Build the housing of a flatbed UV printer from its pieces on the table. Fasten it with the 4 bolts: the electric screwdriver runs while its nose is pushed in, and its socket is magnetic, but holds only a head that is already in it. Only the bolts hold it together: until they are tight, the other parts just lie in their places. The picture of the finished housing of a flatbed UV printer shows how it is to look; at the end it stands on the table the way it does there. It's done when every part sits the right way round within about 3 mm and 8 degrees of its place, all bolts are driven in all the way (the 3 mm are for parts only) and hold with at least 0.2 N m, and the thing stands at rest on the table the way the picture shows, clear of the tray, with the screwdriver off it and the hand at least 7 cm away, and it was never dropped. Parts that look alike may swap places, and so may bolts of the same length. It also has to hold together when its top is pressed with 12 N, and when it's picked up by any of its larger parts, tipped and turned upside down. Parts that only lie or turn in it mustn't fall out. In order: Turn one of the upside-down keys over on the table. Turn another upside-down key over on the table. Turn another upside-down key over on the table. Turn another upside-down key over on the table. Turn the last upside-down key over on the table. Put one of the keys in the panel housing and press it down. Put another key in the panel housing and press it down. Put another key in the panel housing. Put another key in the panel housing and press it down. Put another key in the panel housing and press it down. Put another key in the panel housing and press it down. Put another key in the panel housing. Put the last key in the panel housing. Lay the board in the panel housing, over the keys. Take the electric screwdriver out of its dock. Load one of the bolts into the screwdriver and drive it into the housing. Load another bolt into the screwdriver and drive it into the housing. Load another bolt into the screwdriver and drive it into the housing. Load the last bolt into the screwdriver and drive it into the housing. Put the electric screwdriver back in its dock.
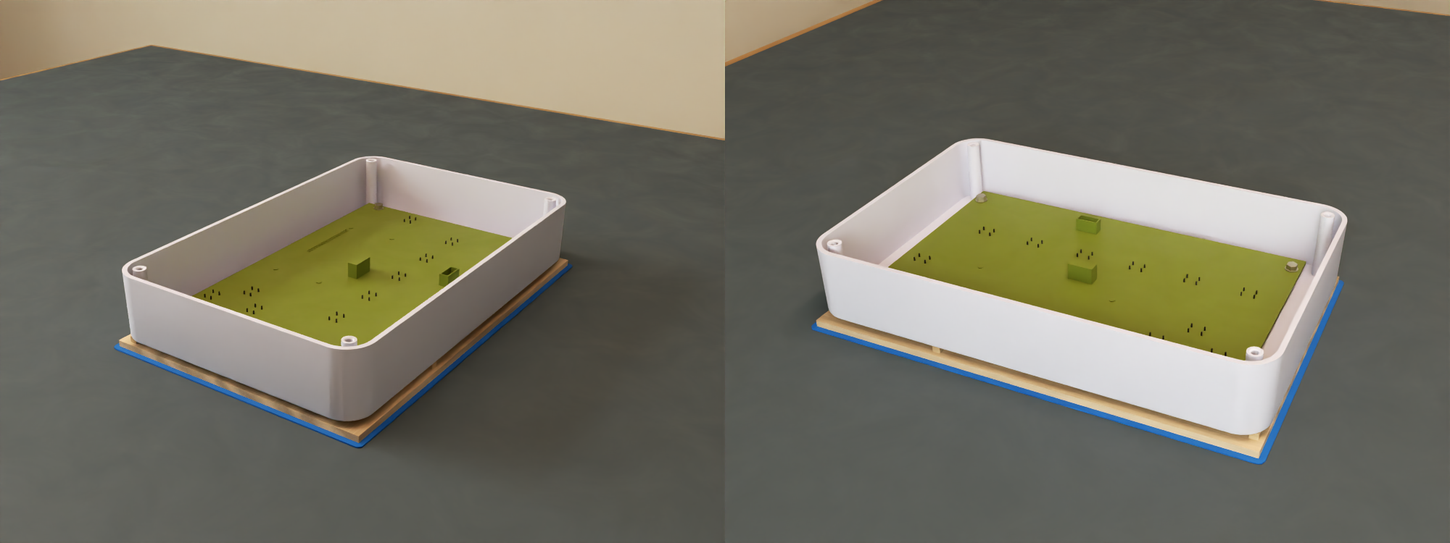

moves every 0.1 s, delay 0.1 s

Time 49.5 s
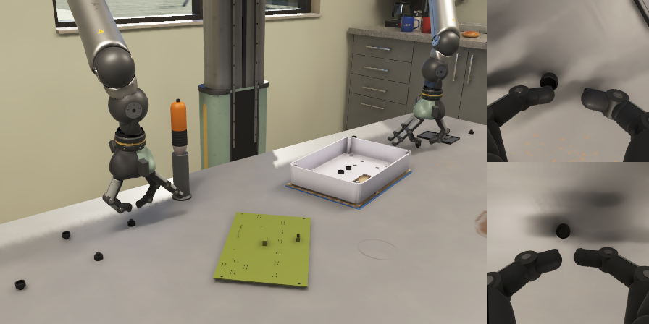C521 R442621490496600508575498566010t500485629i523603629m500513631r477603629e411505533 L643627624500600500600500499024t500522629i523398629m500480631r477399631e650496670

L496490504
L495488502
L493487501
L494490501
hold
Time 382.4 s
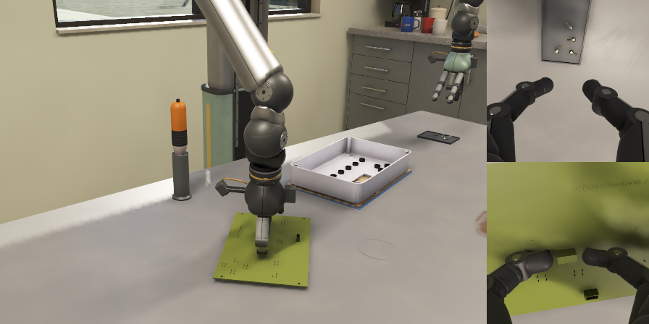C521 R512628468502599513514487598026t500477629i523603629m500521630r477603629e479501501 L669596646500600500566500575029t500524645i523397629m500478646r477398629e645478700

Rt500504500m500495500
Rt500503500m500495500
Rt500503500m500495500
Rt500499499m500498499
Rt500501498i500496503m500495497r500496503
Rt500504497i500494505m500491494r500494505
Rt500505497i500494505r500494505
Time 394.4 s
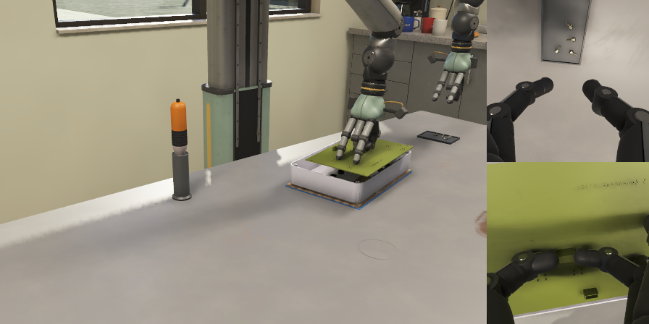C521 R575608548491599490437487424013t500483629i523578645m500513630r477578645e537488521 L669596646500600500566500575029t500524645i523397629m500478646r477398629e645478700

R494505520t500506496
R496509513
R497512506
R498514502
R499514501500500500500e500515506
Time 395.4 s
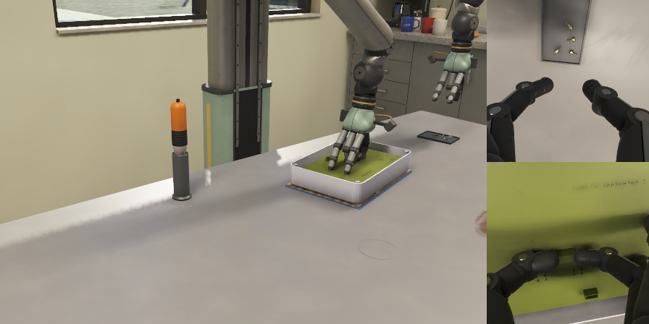C521 R573620557490599490437486424013t500483629i523578645m500513630r477578645e538500527 L669596646500600500566500575029t500524645i523397629m500478646r477398629e645478700

hold
hold
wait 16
R499502501
R499507501
R498508501
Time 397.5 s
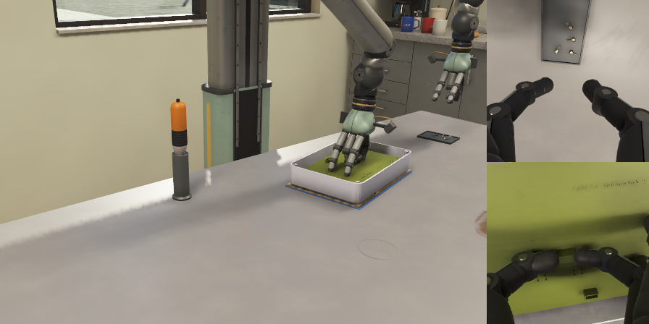C521 R573621557491599490437486424013t500483629i523578645m500513630r477578645e538500527 L669596646500600500566500575029t500524645i523397629m500478646r477398629e645478700

R498505500499500500500
R498502500
R499502500
R499502500
R499502500
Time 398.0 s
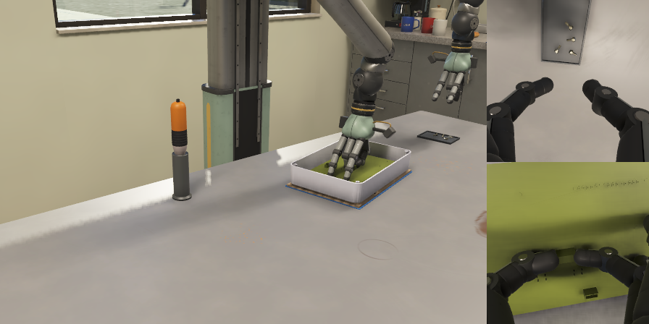C521 R573624557490599489437486424013t500483629i523578645m500513630r477578645e538503529 L669596646500600500566500575029t500524645i523397629m500478646r477398629e645478700

hold
Rt500506497
hold
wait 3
Rt500504498m500493497
R499500500t500501499m500498499
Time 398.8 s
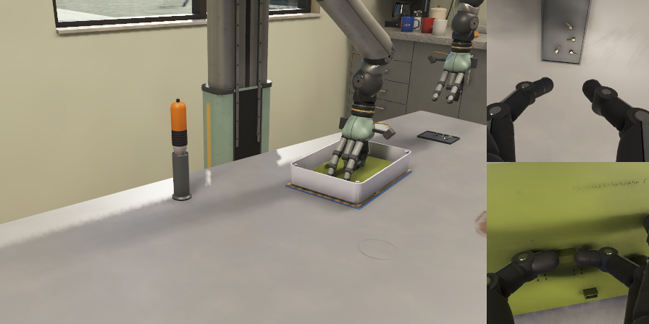C521 R573624557490599489437486424013t500483629i523578645m500513631r477578645e538503529 L669596646500600500566500575029t500524645i523397629m500478646r477398629e645478700

Rt500499500m500501500
Ri500502499r500502499
Rt500498500m500503500
R498499500t500496500i500509495m500505500r500509495
Rt500494500i500514492m500507500r500514492
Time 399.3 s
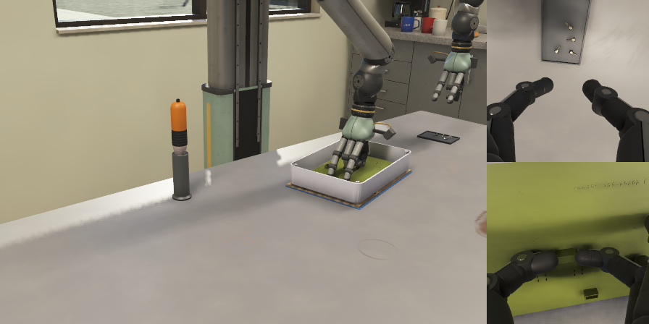C521 R573624557490599489437486424016t500481628i523580644m500515630r477579645e538503529 L669596646500600500566500575029t500524645i523397629m500478646r477398629e645478700

Rt500496500i500514492r500516490
Ri500513491r500515490
Ri500510492r500511492
R499497500t500500501i500504496
R499489500i500504497
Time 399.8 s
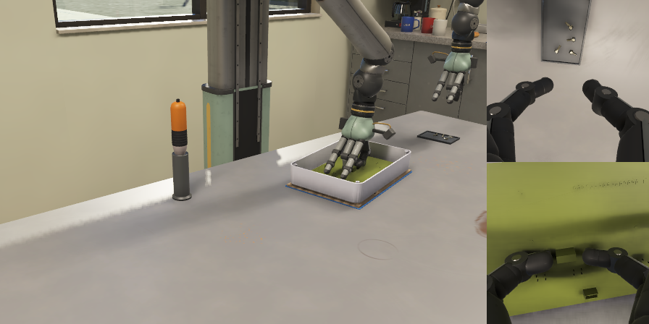C521 R573624557490599489437486424026t500477628i523597634m500521631r477601631e538503529 L669596646500600500566500575029t500524645i523397629m500478646r477398629e645478700

R499481500r500501499
R498477500r500501499
R498477501i500504496
R499478501i500504496r500502498
R499483500
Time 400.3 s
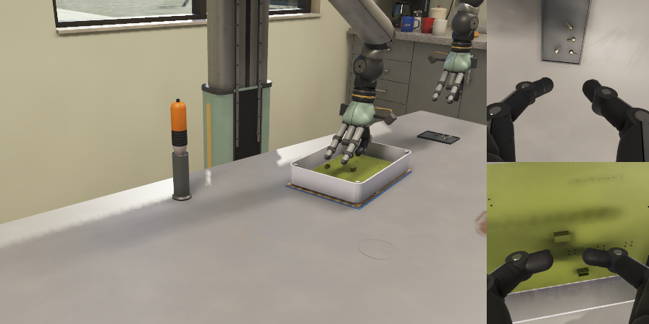C521 R573614557491599489437486424026t500477629i523599633m500521631r477601631e538497526 L669596646500600500566500575029t500524645i523397629m500478646r477398629e645478700

R498490500
hold
hold
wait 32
R499498500
R499492500
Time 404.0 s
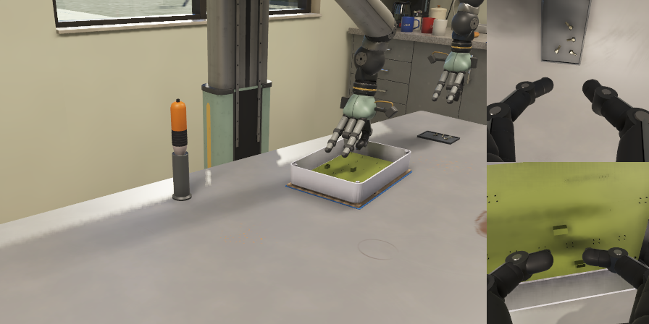C521 R573610557490599489437486424026t500477629i523598633m500521631r477601631e538494524 L669596646500600500566500575029t500524645i523397629m500478646r477398629e645478700

R499486500
R499485500
R499487500
R499493500
hold
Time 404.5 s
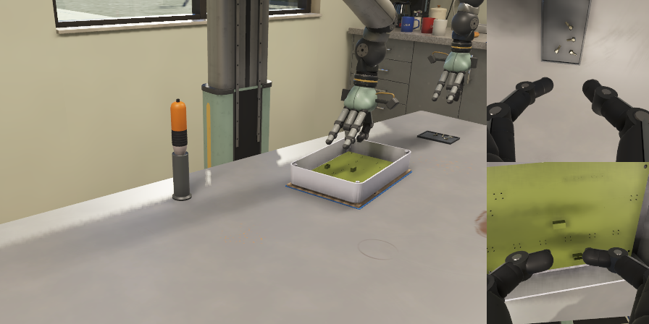C521 R573604557491599489437486424026t500477629i523598633m500521631r477601631e537491523 L669596646500600500566500575029t500524645i523397629m500478646r477398629e645478700

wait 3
Rt500499501i500502498m500501501
Rt500492508i500497502m500508508r500497502
Rt500475516i500490507m500526516r500490507
Rt500461516i500483510m500540515r500483511
Rt500458509i500487507m500542507r500480511
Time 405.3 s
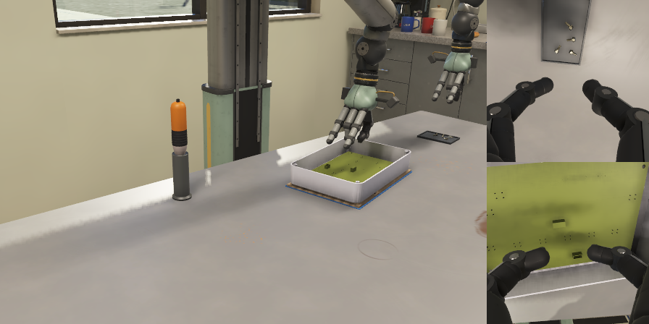C521 R573604557490599489437486424056t500464641i523589640m500538643r477592638e537490523 L669596646500600500566500575029t500524645i523397629m500478646r477398629e645478700

Rt500468501r500486506
Ri500500499m500514498
Rm500505499
Rt500497499
Ri500505497
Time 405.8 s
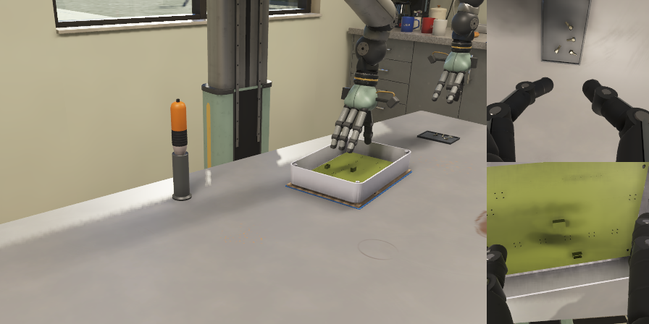C521 R573604557490599489437486424126t500426646i523574648m500573647r477573647e537490523 L669596646500600500566500575029t500524645i523397629m500478646r477398629e645478700

Lt500502501m500497501
Lt500513504m500486504
Lt500528504m500469504
Lt500541501m500457500
Lt500539497m500462496
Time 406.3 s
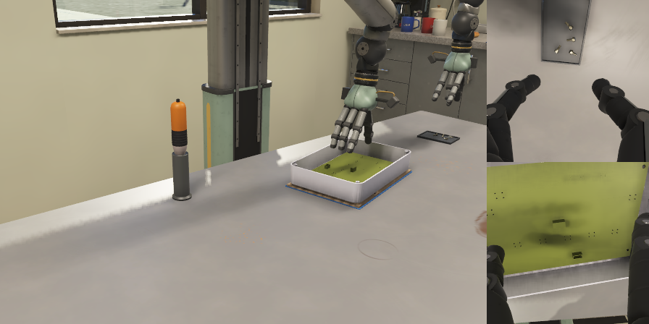C521 R573604557490599489437486424126t500424645i523574648m500574646r477574647e537490523 L669596646500600500566500575066t500540649i523397629m500457651r477398629e645478700

Lt500526496
Lt500516496
Lt500509497
hold
Lt500502499
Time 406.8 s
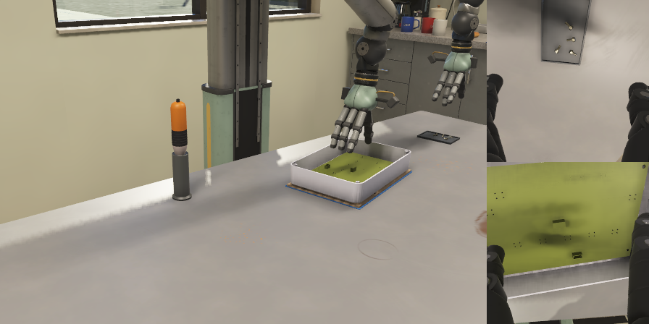C521 R573604557490599489437486424126t500424645i523574648m500574646r477574647e537490523 L669596646500600500566500575126t500575646i523397629m500426647r477398629e645478700

hold
hold
R497496500500502500500t500501500i500500498m500499500r500499500
R496491499500506499500t500505502i500498499m500497501r500497501
R494485498500510498500t500513504i500493500m500493502r500493502
R492479498501514497500t500523506i500489502m500488504r500488504
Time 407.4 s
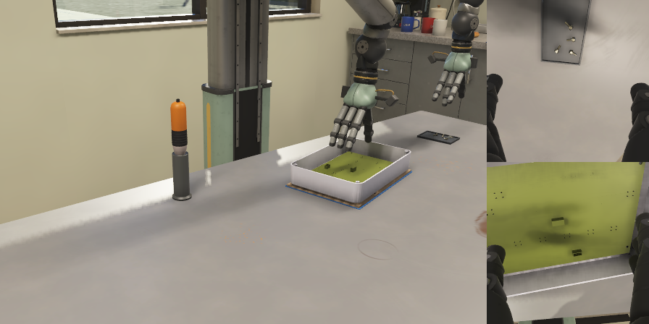C521 R572602557490599490434486426126t500425645i523572648m500573647r477573647e537490522 L670596646500600500566500575126t500575645i523397629m500426647r477398629e645478700

R490475498501517497500t500522505i500490502m500488503r500489503
R489474497500518498500t500525503i500488503m500487503r500487503
R489473497500519498500t500513501i500494501m500494501r500494501e490481488
R489472497501519498500t500514499i500493500m500493500r500493500e491472489
R489473497501519498500t500504498i500497499m500497499r500497499e490472490
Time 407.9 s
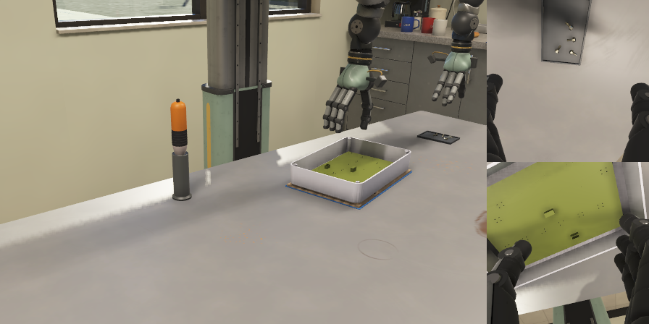C521 R568589556493599493413490451086t500454652i523558651m500557651r477558651e530483514 L669596646500600500566500575126t500575645i523397629m500426647r477398629e645478700

R489473497501519498500t500510497i500493499m500493499r500493499
R489473497501519498500t500504496i500495498m500495498r500495498e487479490
R490473497501519498500t500511495i500491498m500491498r500491498e489473493
R490472497501519499500t500506496i500493498m500493498r500493498
R489473498502519499500t500515494i500482497m500482497r500482497
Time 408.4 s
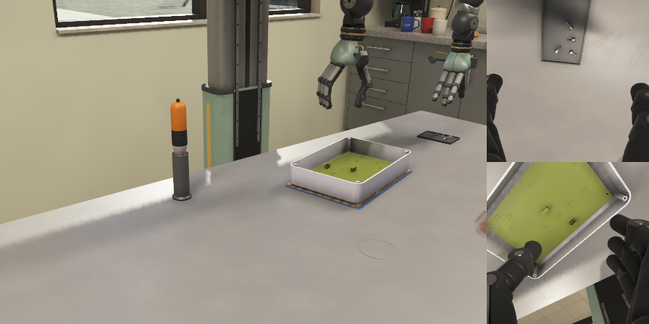C521 R563575554495600497401495485065t500465648i523548649m500548649r477548649e523468509 L669596646500600500566500575126t500575645i523397629m500426647r477398629e645478700

R489473498502519499500t500510496i500486497m500486497r500486497e482484491
R489473497501519499500t500499499i500494499m500495499r500494499e484475495
R489474496501518499500t500489501i500502500m500502500r500502500e485471497 Le501501498
R489476497502517499500t500485502i500506501m500506501r500506501
R492479498501514499500t500493501i500499500m500499500r500499500
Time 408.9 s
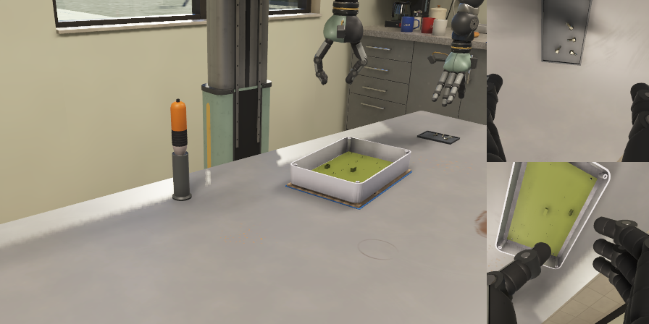C521 R557558552498600501403497524048t500469644i523535646m500535646r477535647e511454504 L670595646500600499566500575126t500575645i523397629m500426647r477398629e645478700

R493487499501510500500t500494500i500501500m500501500r500501500
R497491499501505500500t500497500
hold
hold
hold
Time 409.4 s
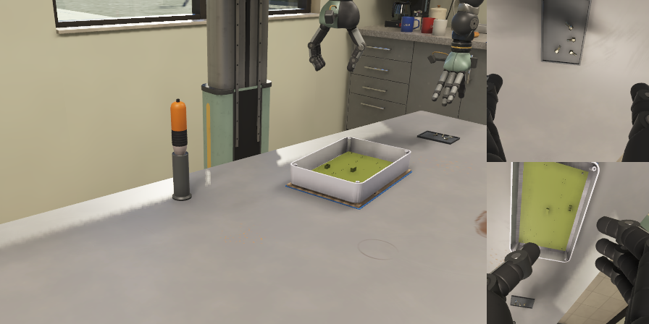C521 R556553552498600503407497536057t500462645i523536647m500536646r477536647e508453503 L669596646500600500566500575126t500575645i523397629m500426647r477398629e645478700

hold
hold
B499498500
R498500500 B496491500
B492481500
B489472500
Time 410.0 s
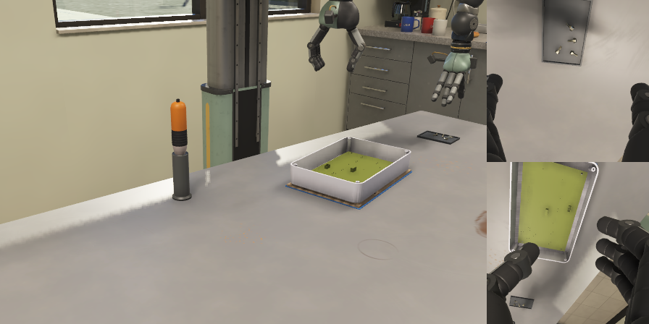C521 R554554551498600503407497536057t500461645i523537647m500536646r477537647e503453502 L668596645500600499566501575126t500575645i523397629m500426647r477398629e641478699

B485464500
B482457500
B479450500
B477445500
B475442499
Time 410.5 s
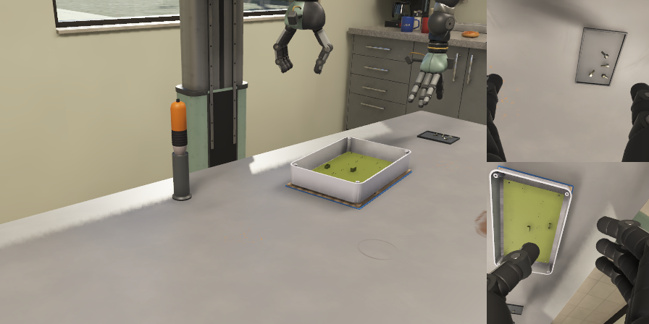C521 R532553545498600503407497536057t500461645i523537647m500536646r477537647e484453496 L646595639500600500566500575126t500575645i523397629m500426647r477398629e622478693

B475440499
B474438500
B474438500
B475439500
B476442500
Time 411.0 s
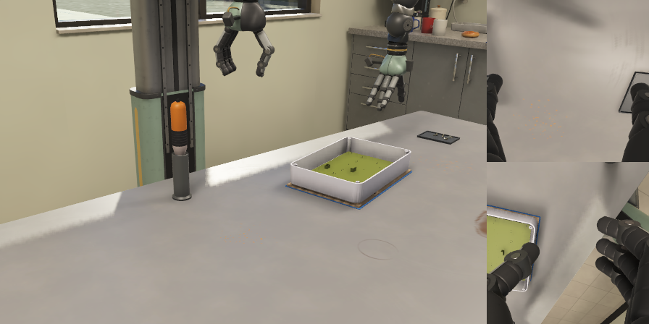C521 R497553535498600503407497536057t500461645i523537647m500536646r477537647e449453487 L611596629500600500566500575126t500575645i523397629m500426647r477398629e587478683

B478447500
B481454499
R500499501 B484461499
B486468500
B490476500
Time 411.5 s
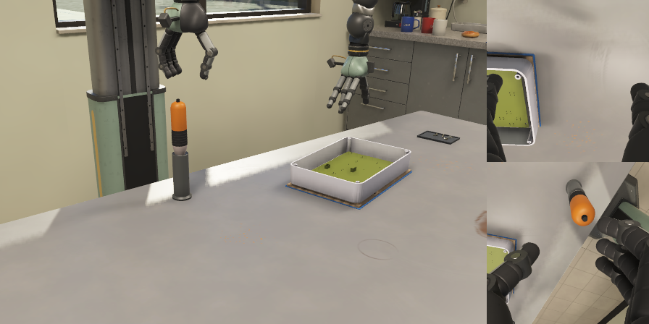C521 R468553527499600503407498536057t500461645i523537647m500536646r477537647e420453479 L582595620500600500566500575126t500575645i523397629m500426647r477398629e558478674

B494485500
hold
hold
hold
hold
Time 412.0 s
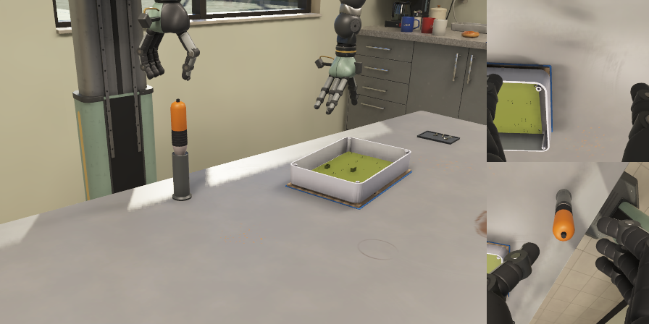C521 R460553525498600503407498536057t500461645i523537647m500536646r477537647e413453476 L575595618500600500566500575126t500575645i523397629m500426647r477398629e551478672

hold
hold
hold
hold
hold
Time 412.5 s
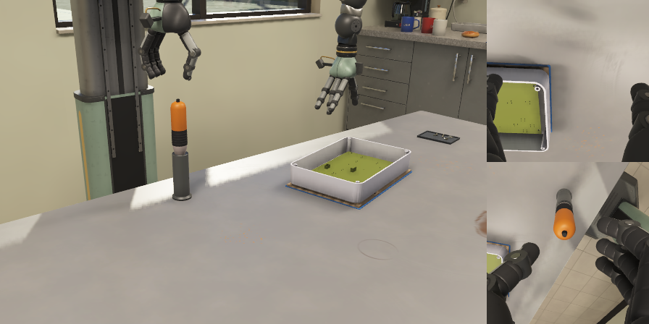C521 R461553525498600503407498536057t500461645i523537647m500536646r477537647e413453477 L575595618500600500566500575126t500575645i523397629m500426647r477398629e551478673

hold
hold
hold
hold
hold
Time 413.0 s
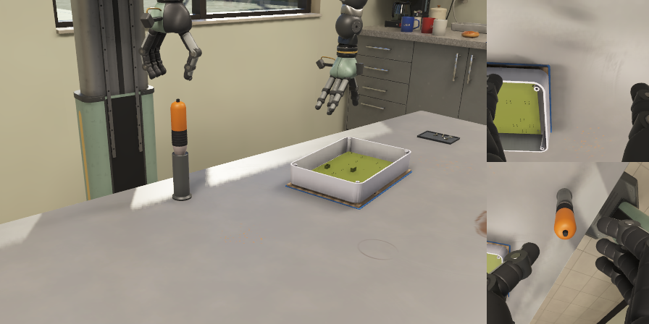C521 R461553525498600503407497536057t500461645i523537647m500536646r477537647e413453477 L575596618500600500566500575126t500575645i523397629m500426647r477398629e551478673

hold
hold
hold
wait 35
R499503501
R501510503
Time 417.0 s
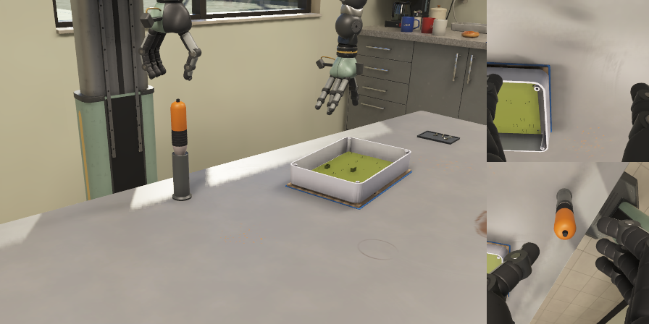C521 R461553525498600503407497536057t500461645i523537647m500536646r477537647e413453477 L575596618500600500566500575126t500575645i523397629m500426647r477398629e551478673

R503519505
R505526506
R505530506t500501500i500499500m500499500r500499500
R502534504t500505500i500498500m500498500r500497500
R499536502t500509499i500495500m500496500r500495500
